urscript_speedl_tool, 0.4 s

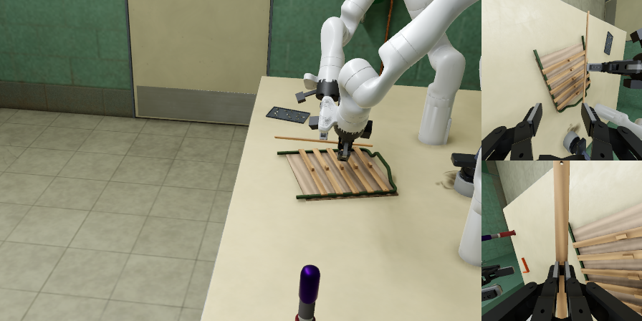R 260 708 1474, -12 75 -65, 23 65 72, 7. L 283 661 1305, 6 78 62, 15 -63 77, 60. Camera 884, 1 48 88, 100 -3 0

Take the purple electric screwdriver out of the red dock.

speedl(in_tool([0.041, 0.039, 0.025, -0.33, 0.24, 0.58]), a=5) # right
rq_move(255) # right
speedl(in_tool([0.021, -0.162, -0.161, 0.29, 0.02, 0.14]), a=5) # left
rq_move(76) # left
